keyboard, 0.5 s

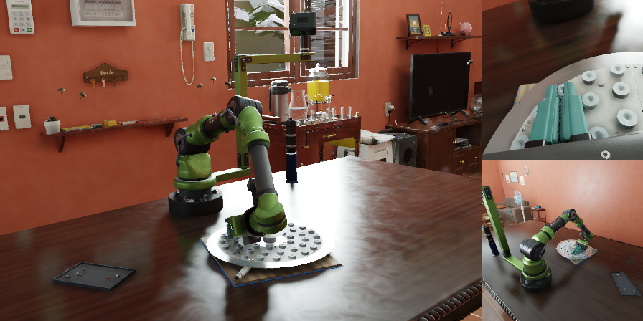R -33 429 1174, -39 41 82, 90 0 43, 6. Camera 1228, -1 21 98, 100 3 0

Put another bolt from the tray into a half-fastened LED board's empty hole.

> z15
